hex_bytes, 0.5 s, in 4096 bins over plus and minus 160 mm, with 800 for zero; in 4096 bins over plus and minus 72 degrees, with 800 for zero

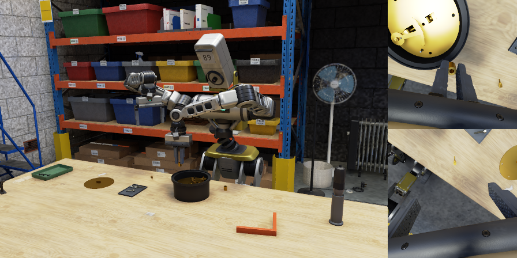R -215 320 1545, 1 100 0, -91 1 -41, 110. L -76 468 1396, -1 100 -1, -95 0 31, 14. Base. Camera 602, -1 23 97, 100 3 0

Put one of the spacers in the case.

8008008008008008000007CC5DC95A7FC8025FCFFE800800800
